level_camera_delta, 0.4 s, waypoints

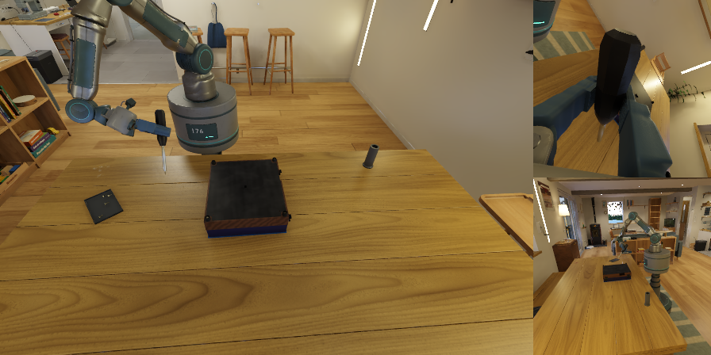R -347 467 760, 89 41 19, 41 -56 -72, 31. Base. Camera 1467, 1 67 75, 100 -2 0

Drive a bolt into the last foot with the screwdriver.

R611462503544527496469 B500500500
